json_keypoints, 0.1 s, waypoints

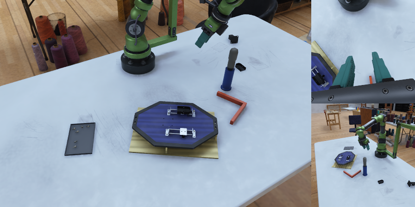R 290 149 233, -39 -18 -91, -42 91 0, 39. Camera 1015 -469 768, -64 36 -68, 49 87 -1
{"arm": {"points": [336.2, 170.6, 341.9, 302.4, 122.5, 233.2, 277.6, 175.5, 233.3]}}

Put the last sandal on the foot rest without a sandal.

{"arm": {"points": [330.0, 241.9, 342.0, 288.6, 200.3, 233.3, 272.8, 256.7, 233.6]}}
